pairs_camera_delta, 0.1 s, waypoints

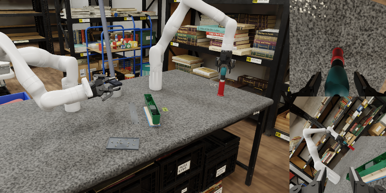R -157 -62 1172, 81 -28 51, 40 91 -14, 45. L 550 -179 1659, -2 93 37, 80 24 -55, 63. Camera 628, 1 -93 -37

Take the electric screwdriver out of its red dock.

R: position x=+1 y=+0 z=+0 rotation rx=-0.3 ry=+0.3 rz=+0.7 | L: position x=+0 y=+3 z=+2 rotation rx=+0.0 ry=+0.3 rz=-0.4
